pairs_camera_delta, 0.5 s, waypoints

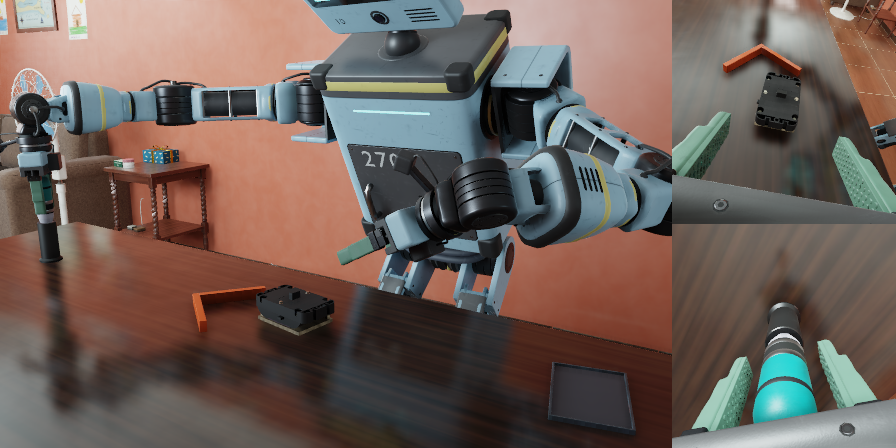R -638 -41 1345, 3 97 25, -20 -24 95, 60. L 50 35 892, -63 34 70, 69 -18 71, 92. Base. Camera 414, -1 -97 -25

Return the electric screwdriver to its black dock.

R: position x=+0 y=-51 z=-12 | L: position x=+0 y=+0 z=+0 rotation rx=-0.1 ry=-0.1 rz=+0.0 | base forward=+0 left=+0 turn_left=+0.0
